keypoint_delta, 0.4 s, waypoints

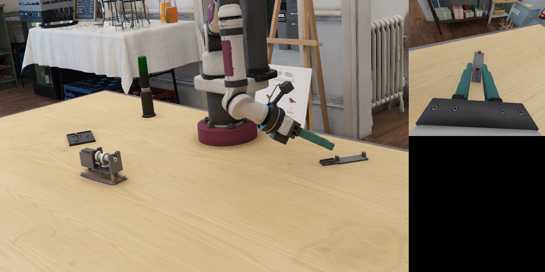R 248 455 1297, 83 53 17, 22 -3 -98, 22. Camera 505, -3 30 95, 100 9 0

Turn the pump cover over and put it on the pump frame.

R519533502508490494504493493
